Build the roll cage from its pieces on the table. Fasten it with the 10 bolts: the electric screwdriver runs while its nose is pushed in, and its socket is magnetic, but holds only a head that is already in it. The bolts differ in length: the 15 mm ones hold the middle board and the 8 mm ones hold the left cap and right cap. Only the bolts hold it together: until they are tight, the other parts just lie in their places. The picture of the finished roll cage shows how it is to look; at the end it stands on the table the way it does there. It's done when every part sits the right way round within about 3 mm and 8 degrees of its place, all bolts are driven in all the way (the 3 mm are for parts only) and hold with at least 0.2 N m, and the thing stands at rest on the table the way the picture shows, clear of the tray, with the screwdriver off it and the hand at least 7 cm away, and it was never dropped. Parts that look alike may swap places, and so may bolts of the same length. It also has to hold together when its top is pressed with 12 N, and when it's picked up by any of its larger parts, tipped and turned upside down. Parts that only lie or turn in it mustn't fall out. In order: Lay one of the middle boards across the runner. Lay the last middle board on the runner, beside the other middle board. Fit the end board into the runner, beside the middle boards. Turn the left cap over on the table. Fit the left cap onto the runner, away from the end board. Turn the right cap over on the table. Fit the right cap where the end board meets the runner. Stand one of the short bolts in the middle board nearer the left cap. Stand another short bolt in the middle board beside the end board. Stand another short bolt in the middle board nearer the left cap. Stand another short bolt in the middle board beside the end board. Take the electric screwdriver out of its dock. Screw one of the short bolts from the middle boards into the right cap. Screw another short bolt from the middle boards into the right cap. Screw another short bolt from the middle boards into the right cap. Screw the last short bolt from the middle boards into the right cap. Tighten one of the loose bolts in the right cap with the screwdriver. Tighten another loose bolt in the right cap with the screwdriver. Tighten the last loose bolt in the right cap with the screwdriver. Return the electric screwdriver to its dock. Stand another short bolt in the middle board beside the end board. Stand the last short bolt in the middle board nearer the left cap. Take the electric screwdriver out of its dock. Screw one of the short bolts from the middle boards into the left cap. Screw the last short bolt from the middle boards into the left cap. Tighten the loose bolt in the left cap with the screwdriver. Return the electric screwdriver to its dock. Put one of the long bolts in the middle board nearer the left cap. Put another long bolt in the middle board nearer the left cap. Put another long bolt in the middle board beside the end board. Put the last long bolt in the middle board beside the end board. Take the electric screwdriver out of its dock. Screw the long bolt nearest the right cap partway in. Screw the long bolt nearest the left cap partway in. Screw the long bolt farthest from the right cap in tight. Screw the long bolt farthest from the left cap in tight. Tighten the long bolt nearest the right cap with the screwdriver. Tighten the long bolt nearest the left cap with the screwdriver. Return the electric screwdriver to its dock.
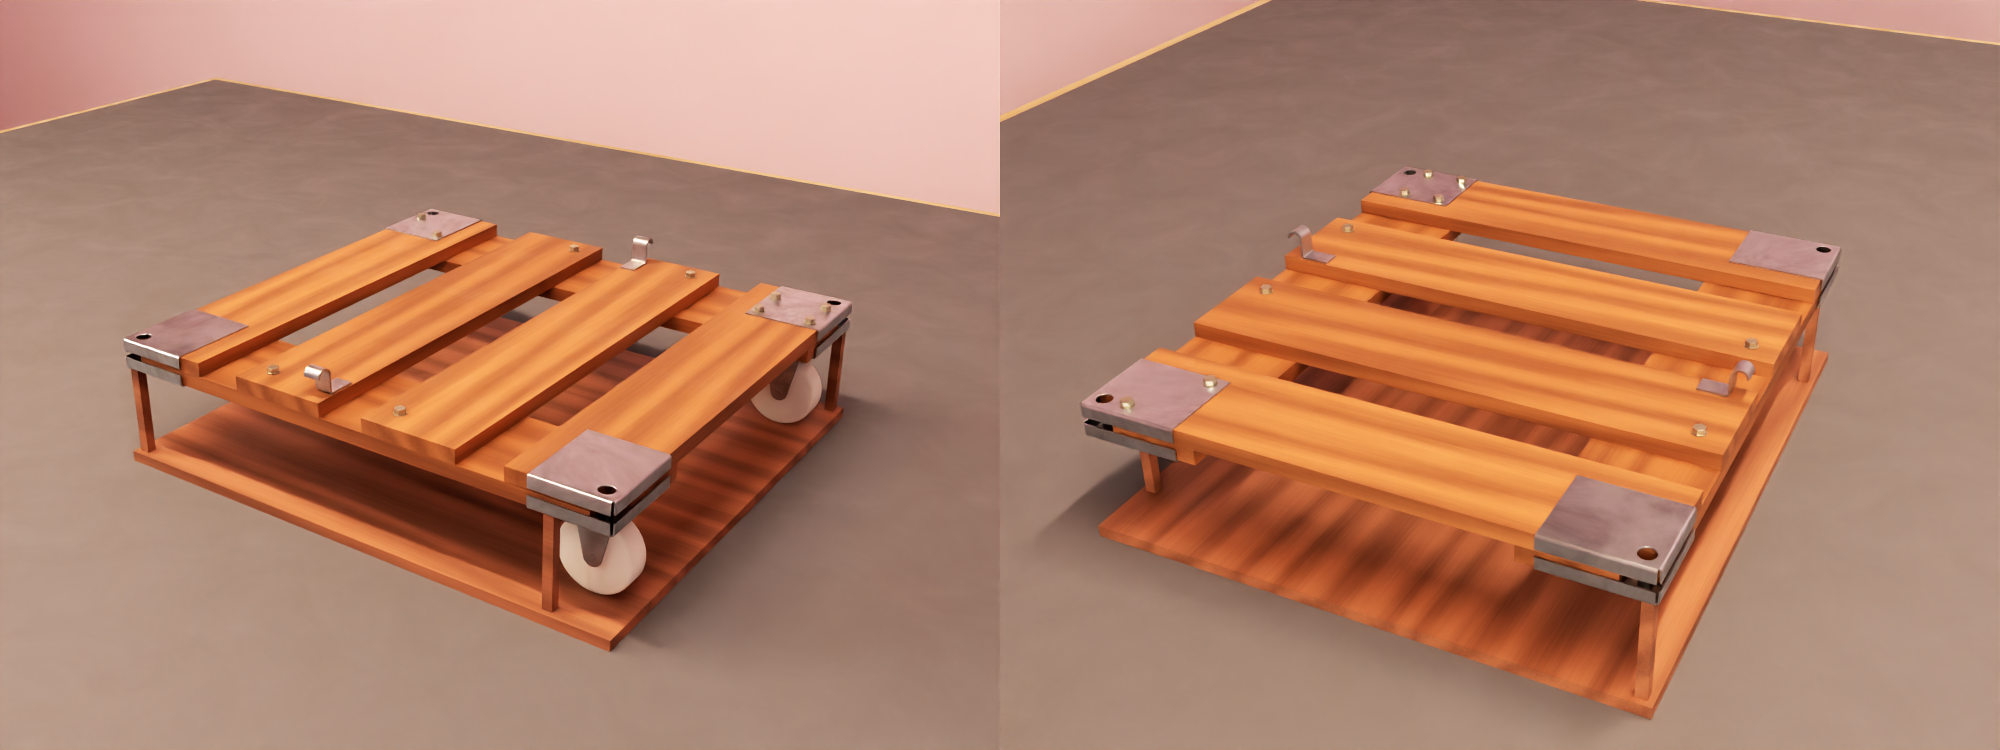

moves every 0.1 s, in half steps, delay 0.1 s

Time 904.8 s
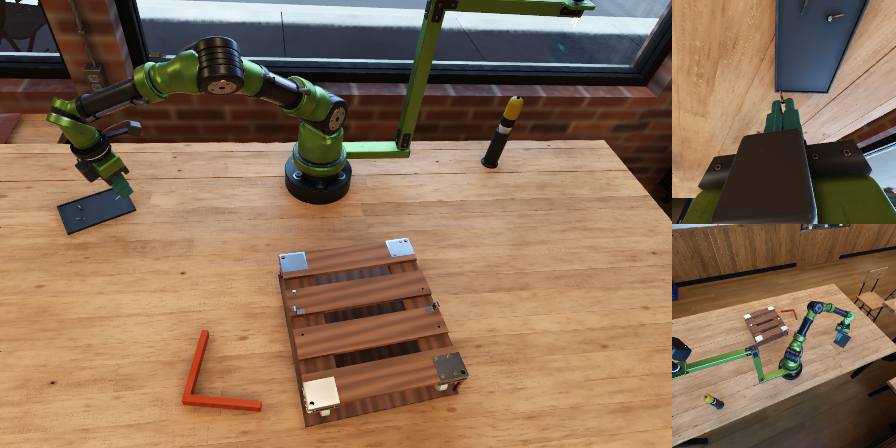C548 R396681427513598517422500562006e460593417

R561490440519456490500
R563490441519456490500
R564488443518454492500
R566490445519454496500
R568490446519456498500
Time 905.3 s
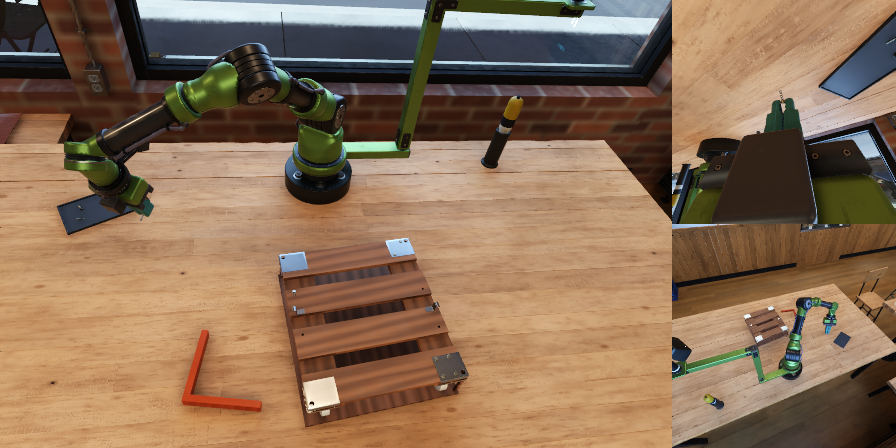C548 R413678412510592538403500524006e475591408

R570488446519456498500
R573490449521456499500
R577492450520456501500
R577492450520456503500
R579492452519456504500e581500494
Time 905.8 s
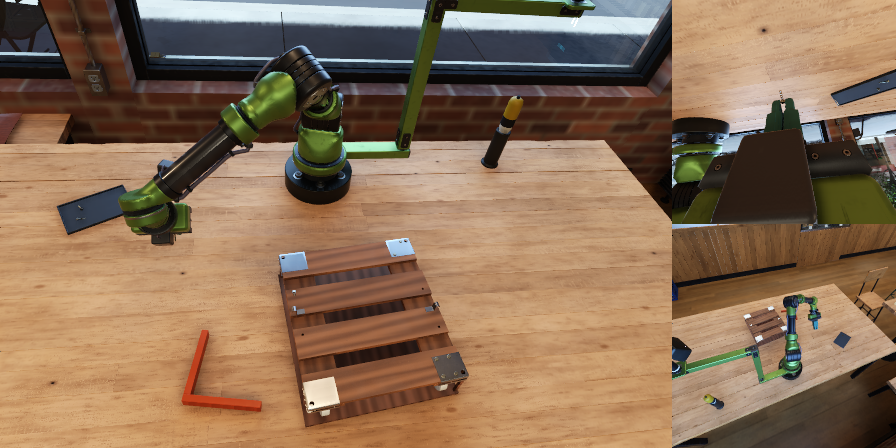C548 R432675398490583555402500482006e494589404

R582492455519456506500
R584492456519454508500
R584492456516454510500
R584490456516456512500
R585490460515456514500
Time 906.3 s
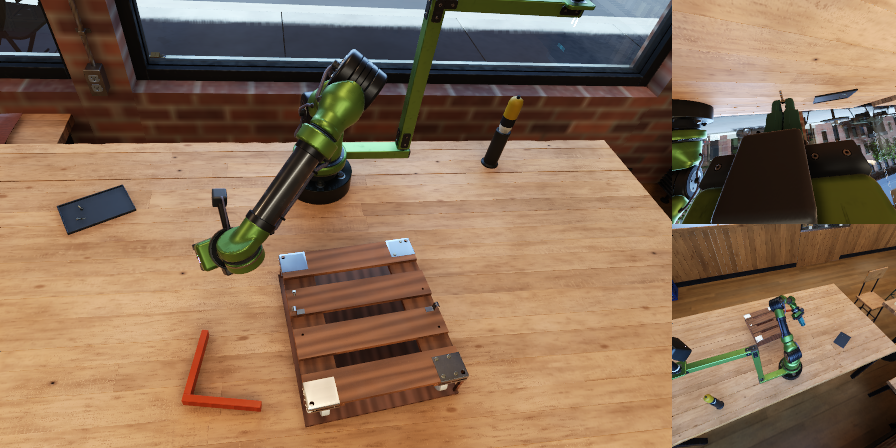C548 R454673385460571557418500442006e516589405

R589490463515456514500
R590488465513456515500
R592488466511456515500
R595492470511456517500
R594492474508454518500e571516539
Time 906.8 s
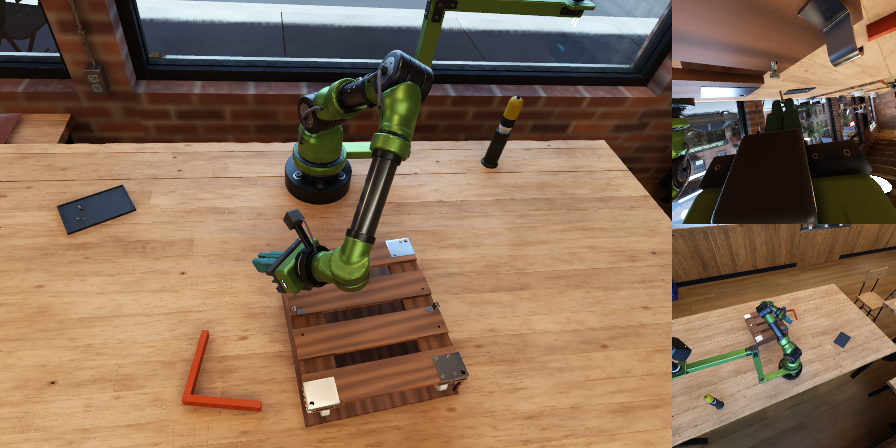C548 R479669375429557542449500414006e534590412

R593492478506454518500
R595492481506456518500
R596492483504456519500
R598490485501456521500
R594490491499456520500e534506541
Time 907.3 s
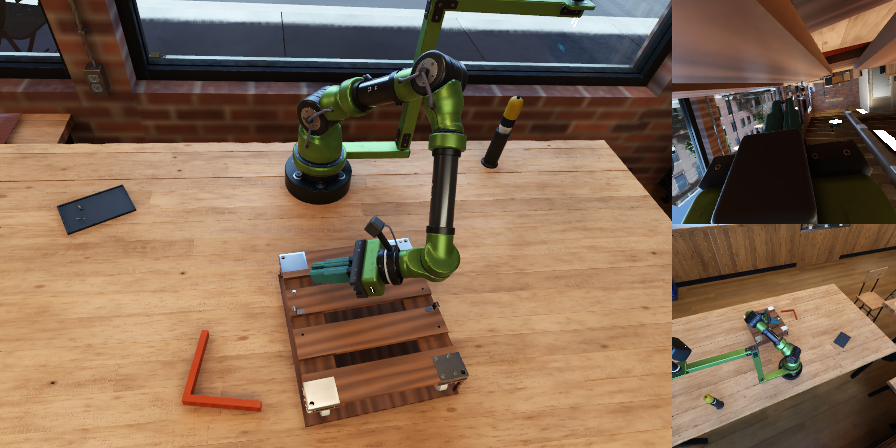C548 R504667369409541510489500401006e552594423

R592492492499456520500e515498526
R593492497497454520500e508496520
R595492499496454519500e510498519
R594492503494456519500e511500517
R589492504492456517500e509504512
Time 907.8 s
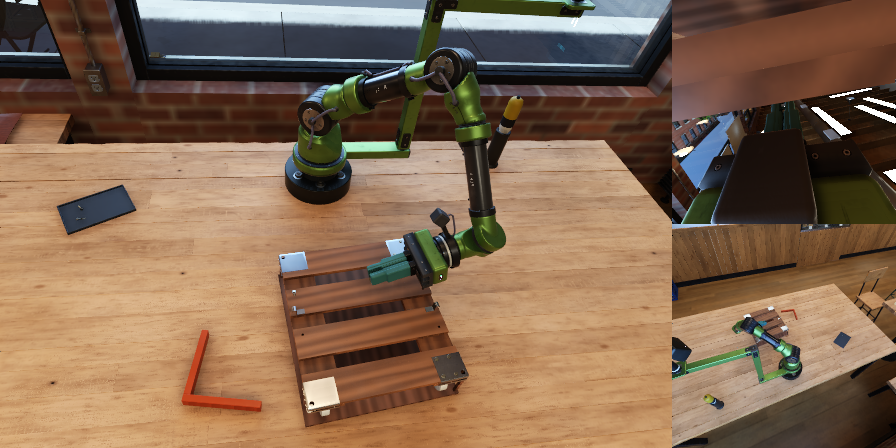C548 R530665368407522469531500405006e557594431

R585494505490458516500e512508511
R577500503491460514500e514512509
R563508504493468513500e514516503
R544512504494476509500
R524510501495486505500e505512495
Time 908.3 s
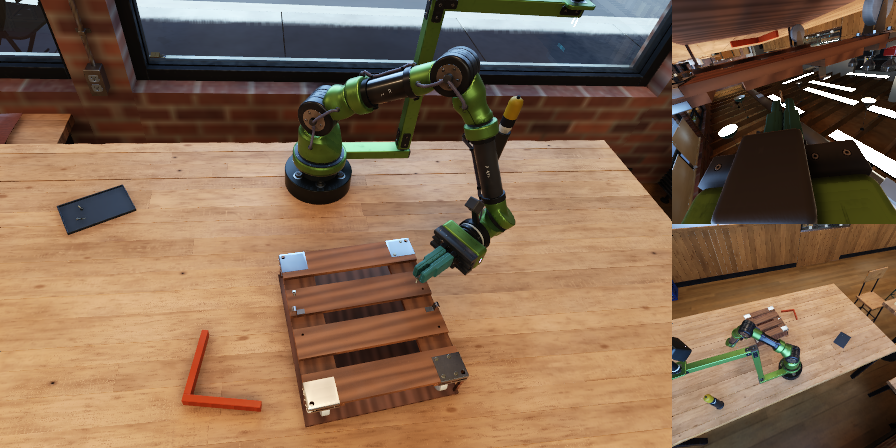C548 R552664369423507436564501423006e561597434

R510508502
hold
R500502500
hold
hold
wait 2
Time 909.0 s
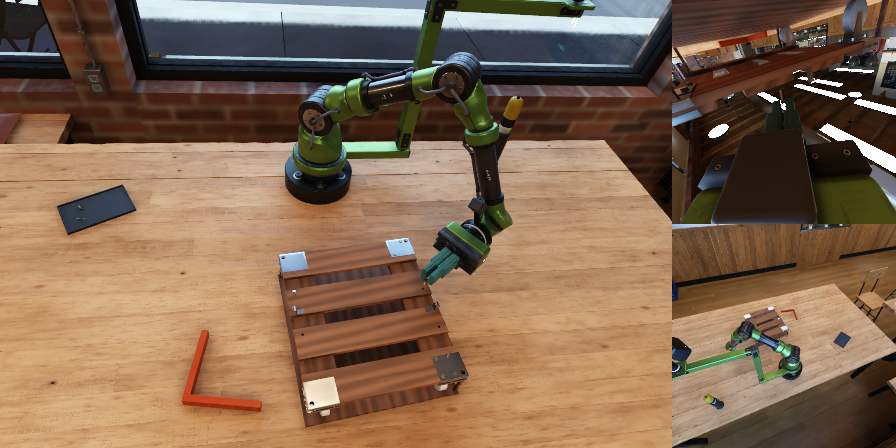C548 R555666369427503432568500427006e562599433

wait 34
R500502500
R500504500e494500488
R500508500
R498508498e495504485
R498508498
R498506500
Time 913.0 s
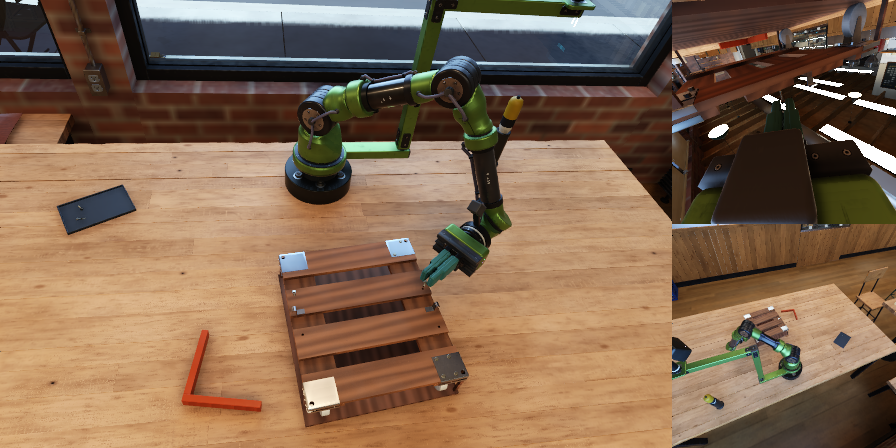C548 R555667369427503432568500427006e561600430

R500506500
R500506500
R500506500
R500504500
R500504500
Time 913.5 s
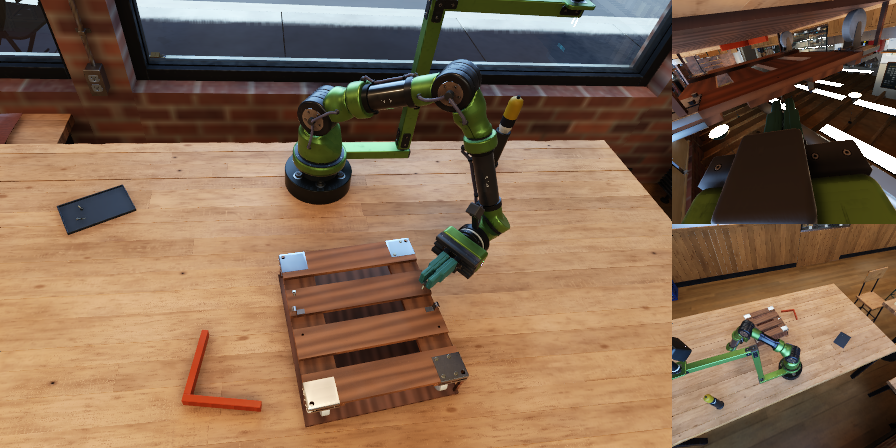C548 R555669369427503432568500427006e561601430

hold
hold
hold
hold
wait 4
R500502500
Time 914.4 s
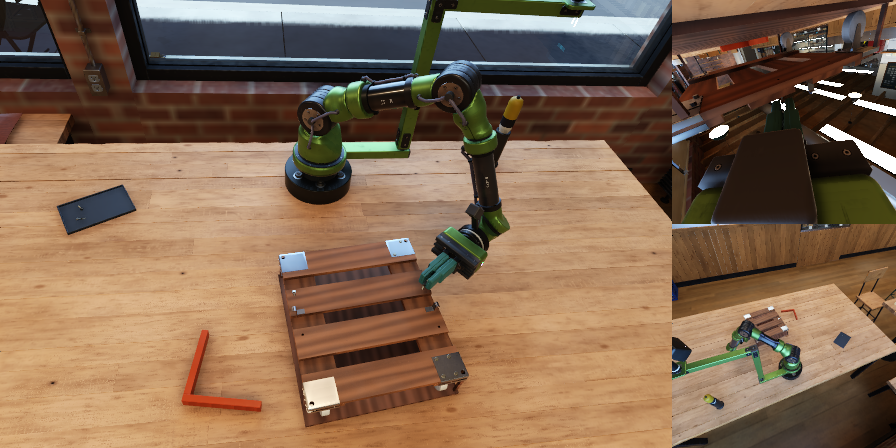C548 R555669369427503432568500427006e562601429

R498504500
R500506500
R500508500
R500508500
R500506500
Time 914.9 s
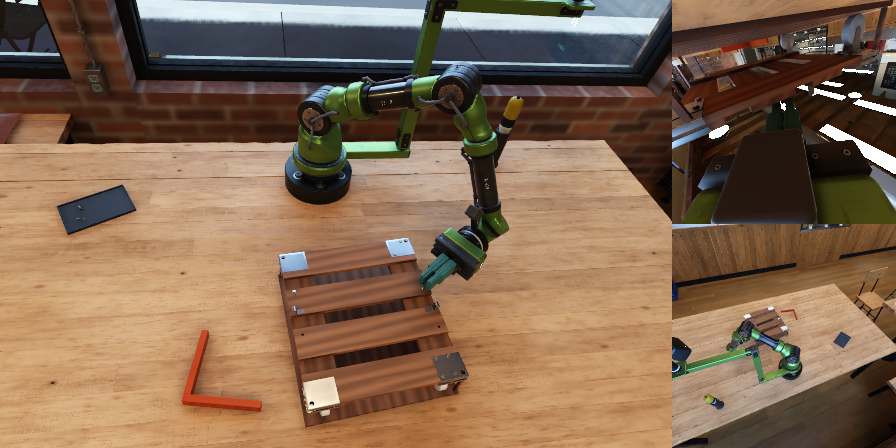C548 R555671369427503432568500427006e562602429

hold
hold
hold
hold
hold
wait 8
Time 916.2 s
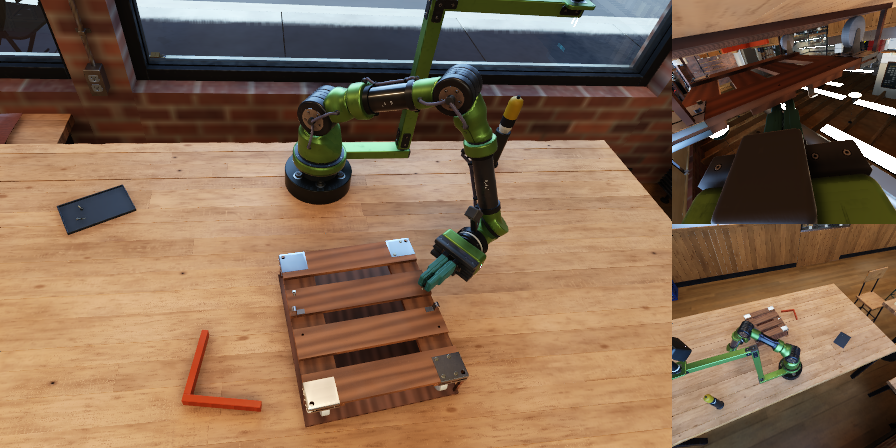C548 R555671369427503432568500427006e562603429

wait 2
R498502500
hold
R500502498
R500502500
hold
R500500502
R498500502
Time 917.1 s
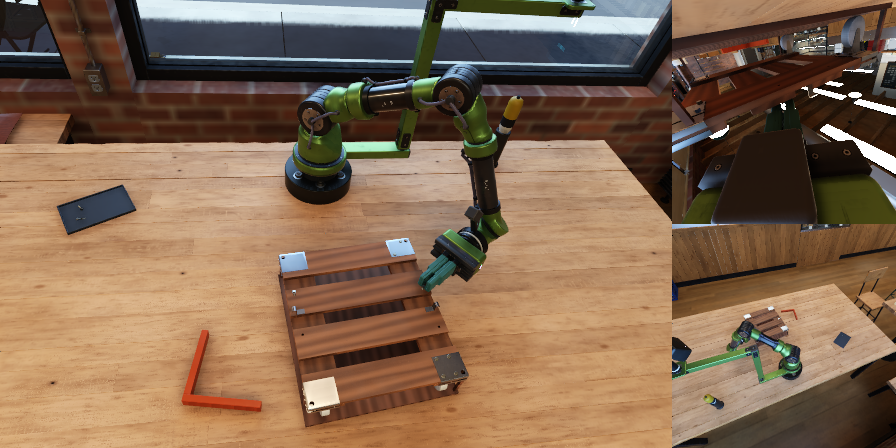C548 R555671369427503432568500427006e562603429

hold
R498500500
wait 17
R500500500500500500514
R500498500500500500508
hold
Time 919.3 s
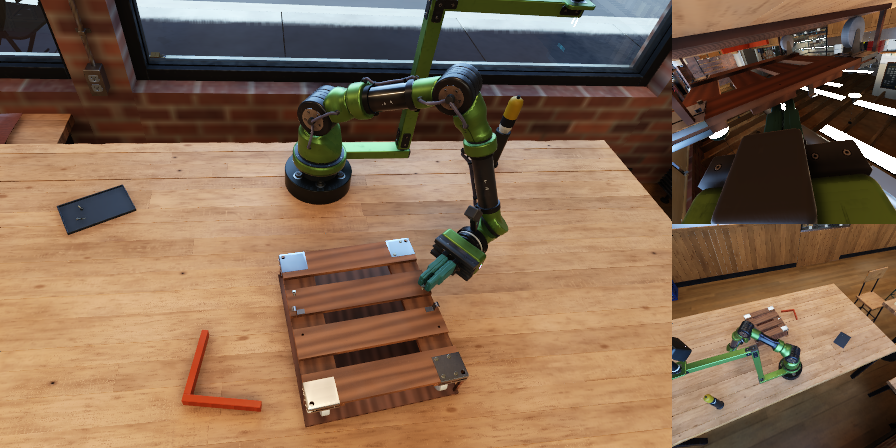C548 R555671369427504432569500427006e562602429

hold
hold
hold
hold
hold
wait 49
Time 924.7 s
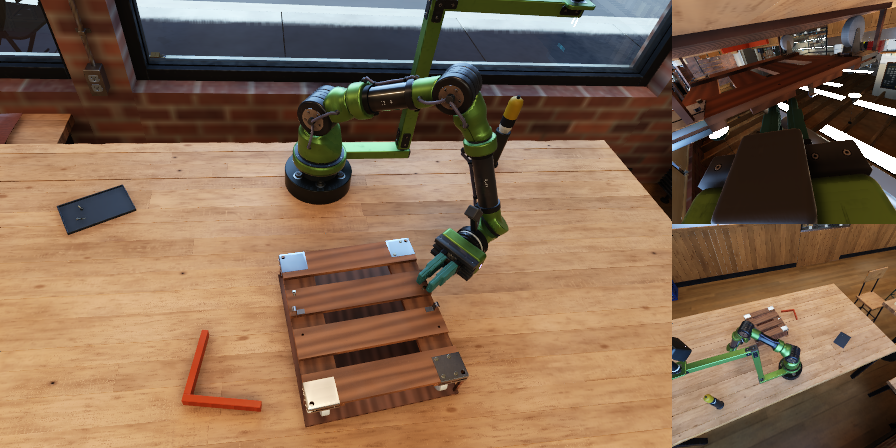C548 R555671369427503432569500427014e562602429

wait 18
R498490500
R494478499502504498500
R480466497505514497500
R464456498505526495500
R448460496506536493500
R437472496507544489500
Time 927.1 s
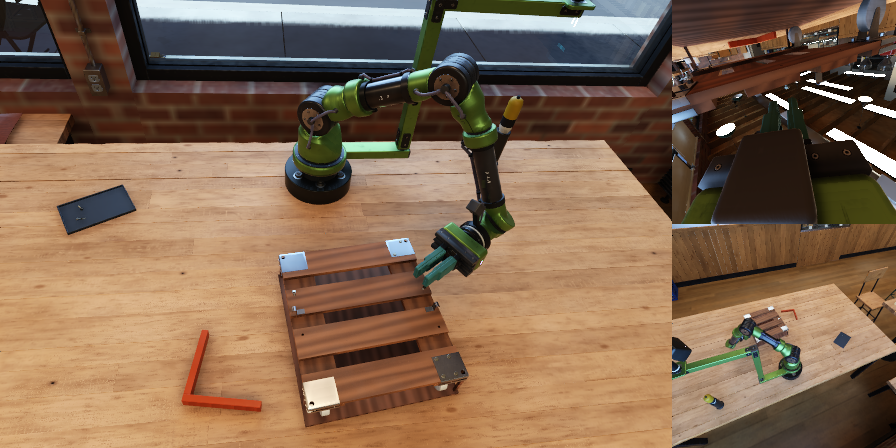C548 R550664369421507439561501421014e558597429

R429490498507550487500e466492461
R426504501507552485514
R423510503506554485500
R421510503504554484500
R421512503502554484500
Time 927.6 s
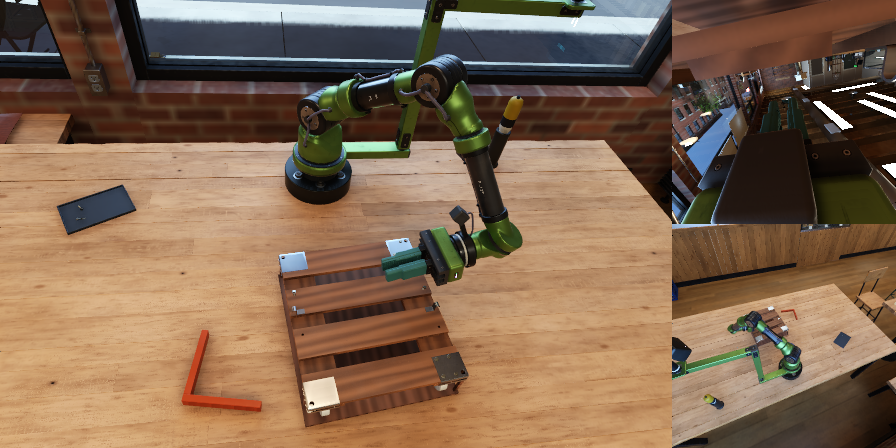C548 R532662369404521482519501402018e550595420

R423512505502554484500
R424512507499554485500
R426512510497554485500
R427510512495554485500
R427508512493554484500
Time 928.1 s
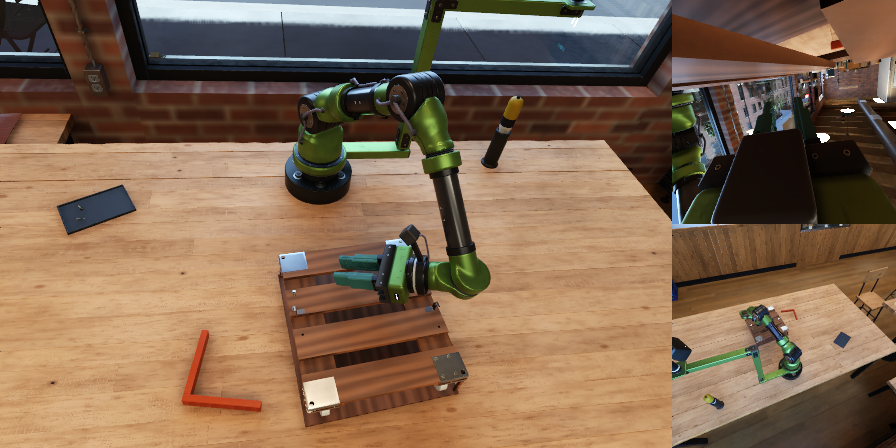C548 R511665370411535530469503405028e537596408

R430510511491554486500e429498467
R430512511491554486500
R430512511491554488500
R429510513490554490500
R429510513488552489500
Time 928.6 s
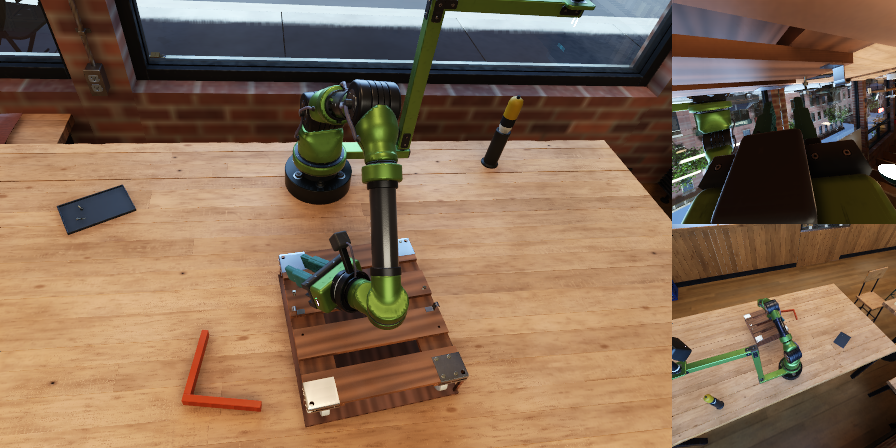C548 R492668373442549566426503433028e519596400

R429510515486552491500
R429506515485554493500
R429506515485554494500
R429506515484554496500
R431504515484552496500
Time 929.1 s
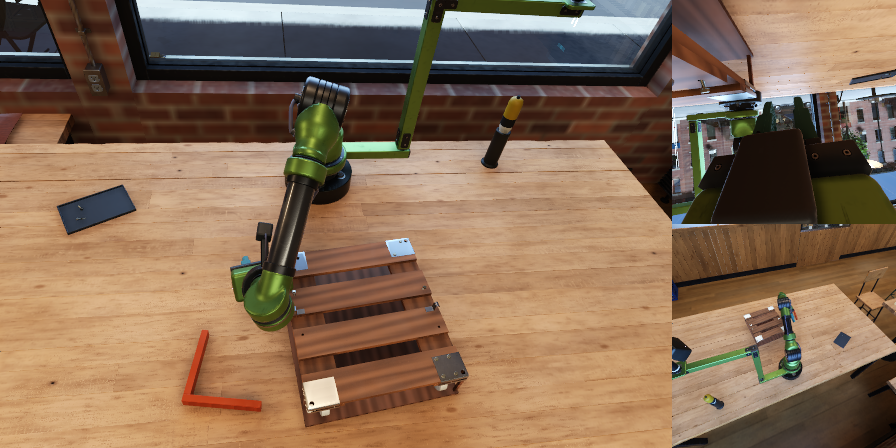C548 R473670377484561577403505476028e499596398

R429504515484552498500
R429508516484554500500
R428510520483554502500
R428512520483554502500
R426512518485554505500
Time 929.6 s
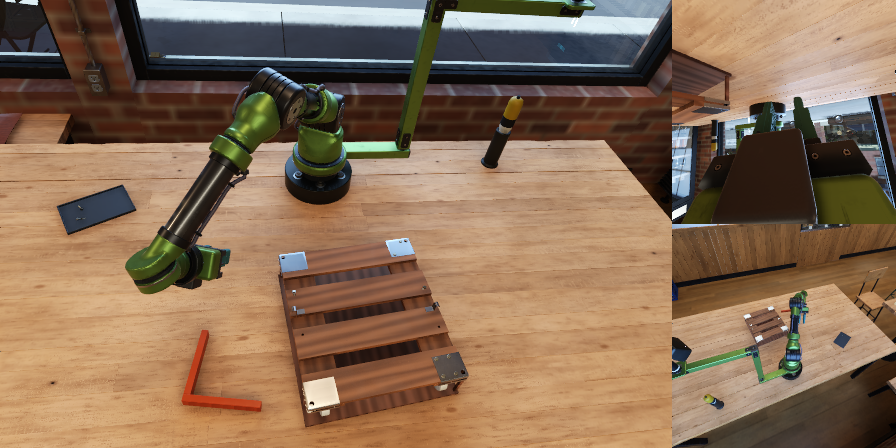C548 R454672381522572566404506526028e481596401

R425510516484552507500
R424510518486552509500
R425512524488554509500
R426510528487554511500
R426510528487554511500
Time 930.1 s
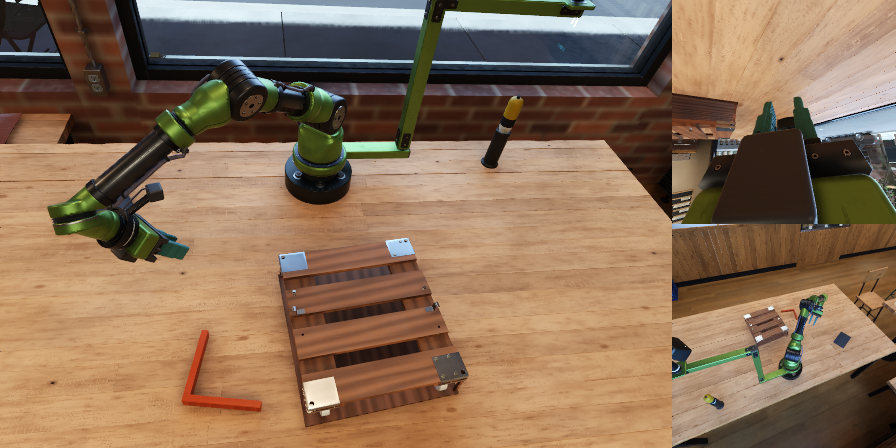C548 R433675387544582538428507569028e466598408

R423508530489554514500
R421506533493554515500
R420506535493554515500
R420510537494554515500
R422510537496552516500
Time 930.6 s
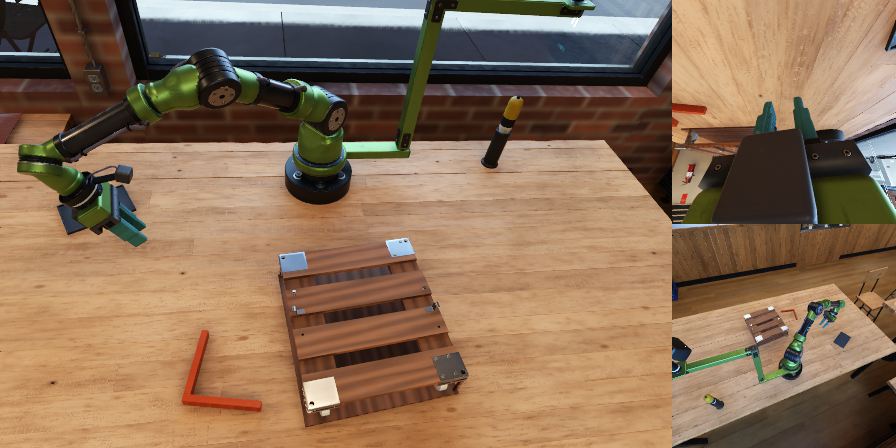C548 R412677395544589507470508595028e455598416

R426508538498552518500
R427508541498554518500e486510507
R427506543500554516500
R428508547502554517500
R426508553502554517500e485522501
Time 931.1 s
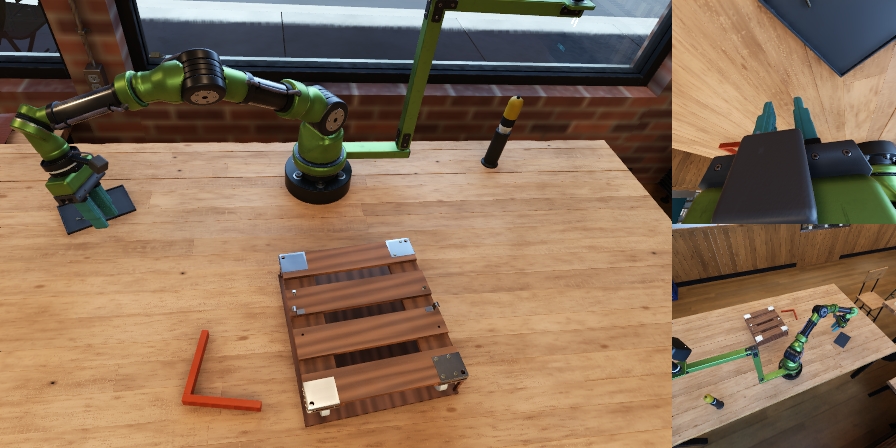C548 R391679406528595486519508598028e449601421

R431516552505552515500
R436526547507548514500
R447534543506540512500
R459538534506532510500e485536493
R475532521505520507500
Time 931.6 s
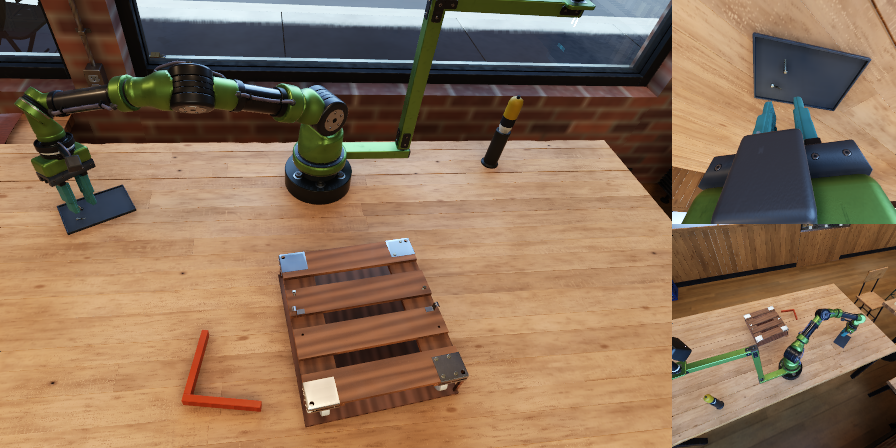C548 R373685419508598482559509580028e444608422

R490520510502510502500e497524487
R497510505
hold
hold
hold
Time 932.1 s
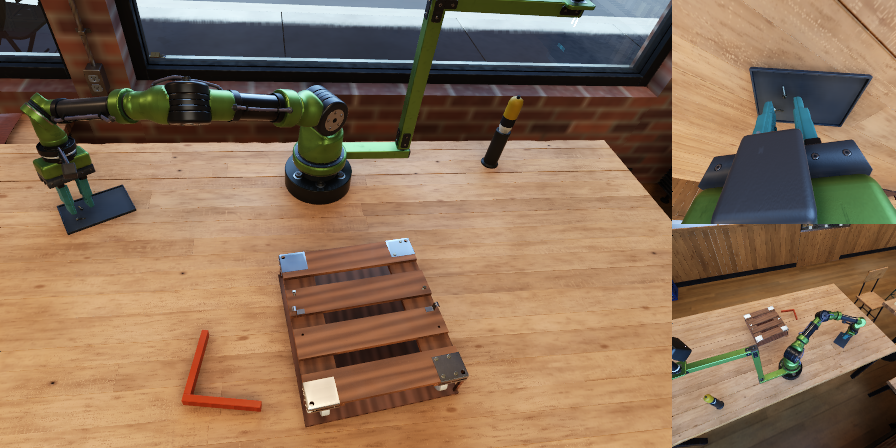C548 R370690422504599483567510574028e442614420

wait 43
R500500500500500500486
hold
R500504500
R502508500
R502510500
R500508500
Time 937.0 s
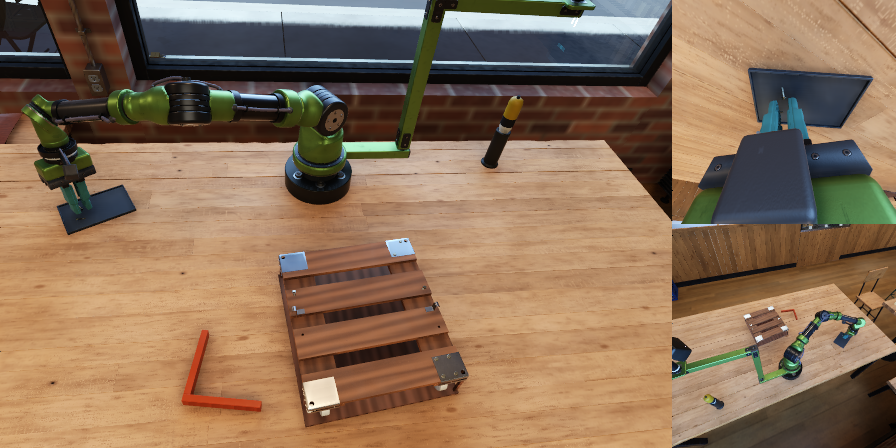C548 R370691422504599484567510574014e442614420

R500508500
R500508500
R500506500
hold
hold
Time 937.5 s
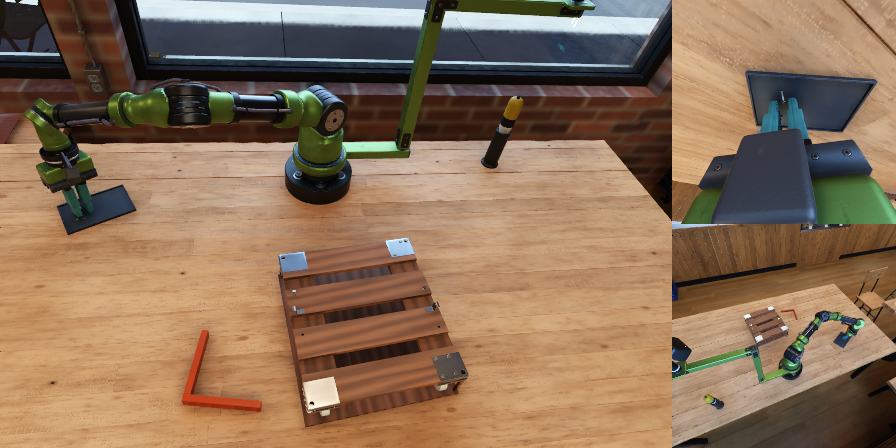C548 R370693422504599483567510574014e442615420

R500500500500500500486
hold
hold
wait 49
R502492498
R506480493
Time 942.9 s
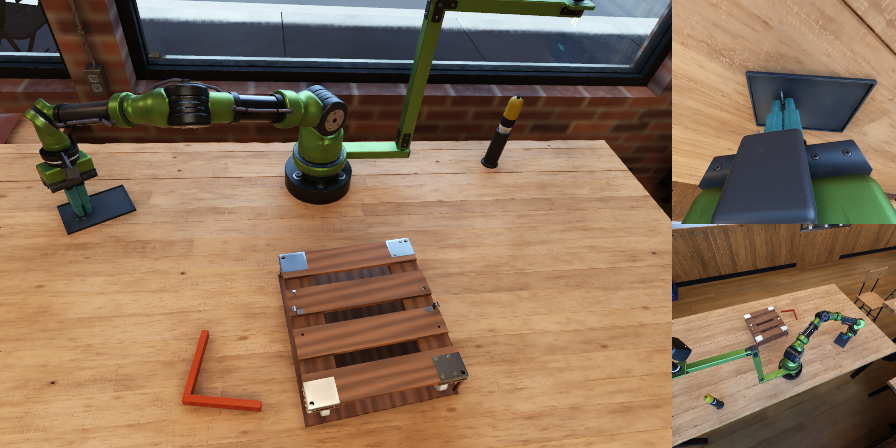C548 R370693422504599483567510574006e442615420

R517464481497496495500
R528452467492494490500
R542452452489492487500
R553464440488490483500
R560476434488486481500
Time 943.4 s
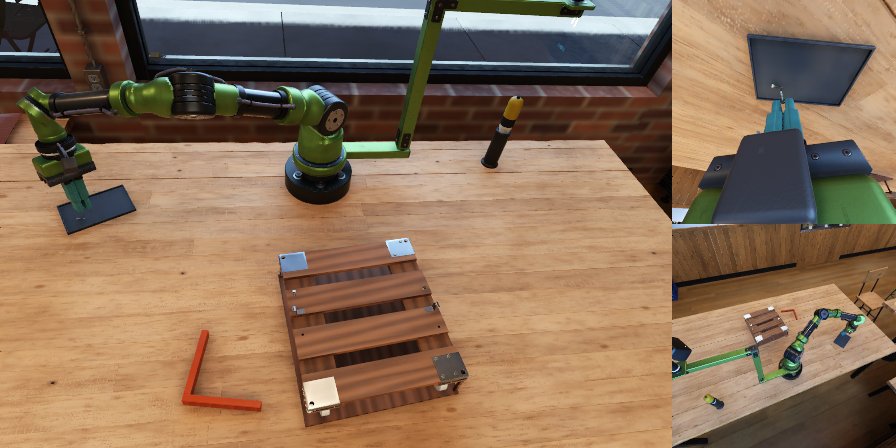C548 R376683416510597479565510576006e446609419

R564482435488486481500
R566486435486488478500e520490484
R568486438486488478500
R569486440488486479500
R569486442488486479500
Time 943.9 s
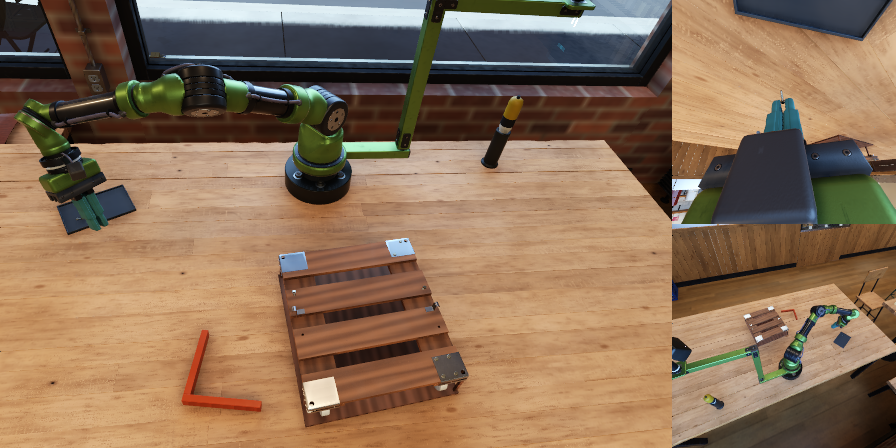C548 R394678398531590470557508582006e451605416

R571488442488486479500
R574486445489488477500
R576486446491488477500
R574488447491488477500
R575488449491486477500
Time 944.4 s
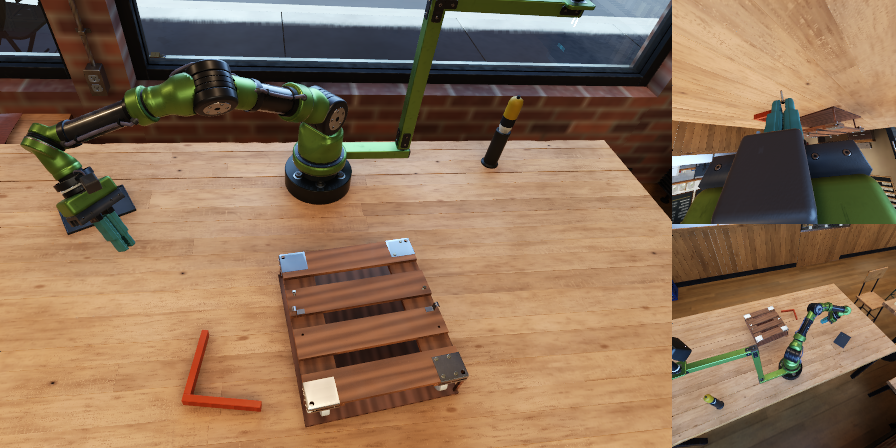C548 R413674383551579466548506588006e456601413

R575488451491486477500
R577490452491488477500
R579490450493488478500
R579490452493488478500
R578490454493486478500e517508481
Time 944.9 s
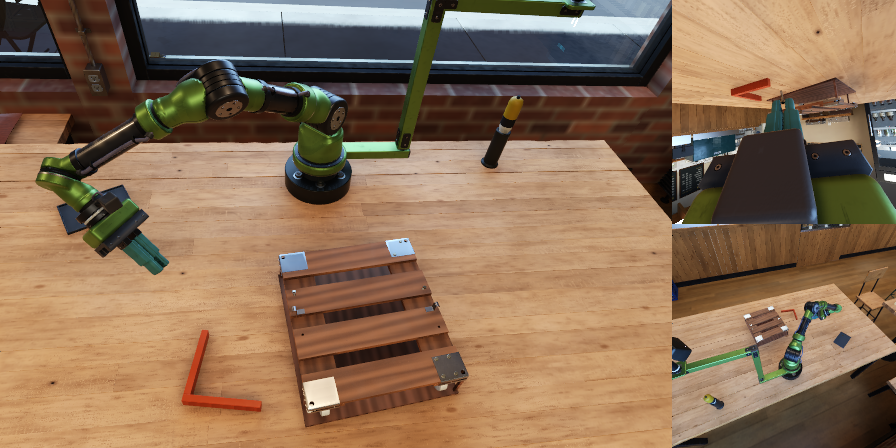C548 R434671369570563468538505592006e460600410

R575488458493486476500
R577488460493488476500
R576488462495488478500
R578486464495488478500
R577488466495488476500
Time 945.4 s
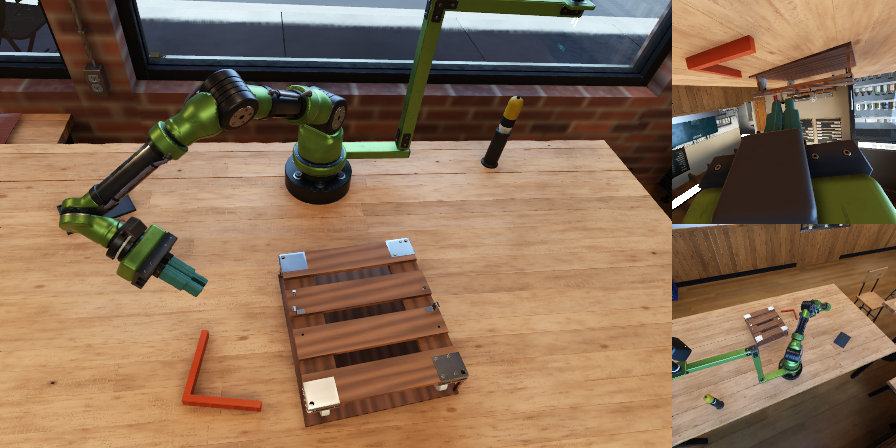C548 R455668358586545474527503596006e464602406

R577490466498486475500
R577492468497486477500
R575492470497488477500
R576492474497488477500
R577492477497488477500
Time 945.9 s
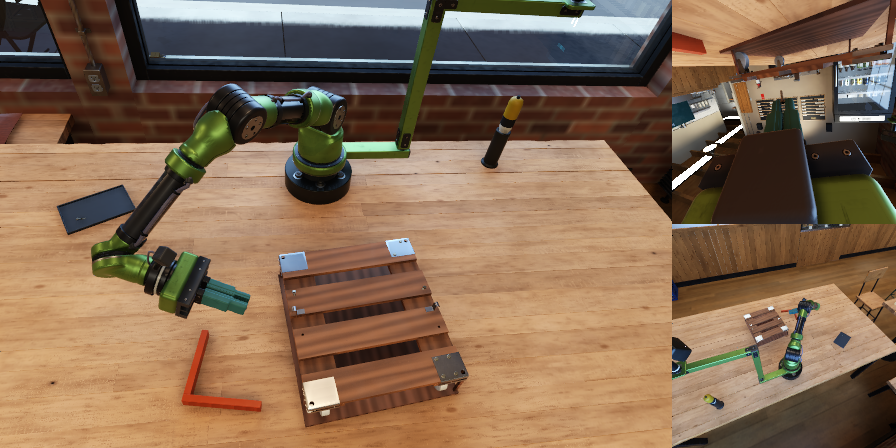C548 R476665349596524484516502599006e467606401

R575494478499488477500
R570498479501488478500
R559504485500492482500e519526478
R546510488499494485500
R527510492500496492500
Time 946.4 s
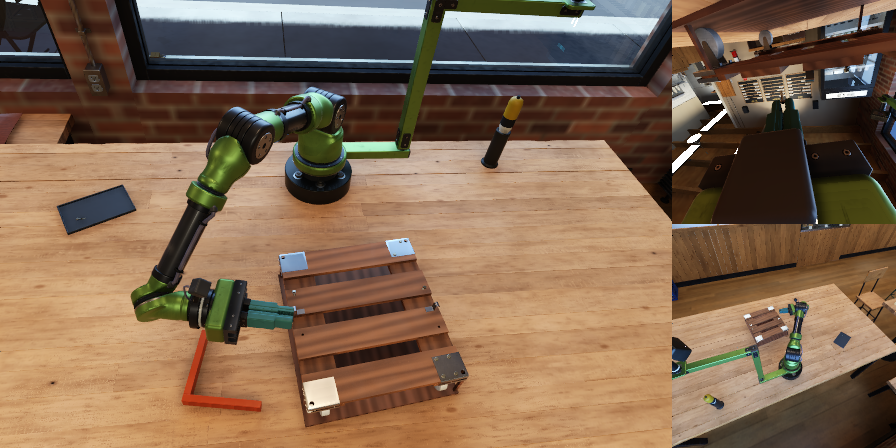C548 R495664343600504495505500600006e472612396

R512508494
hold
R500502500500500500500
hold
hold
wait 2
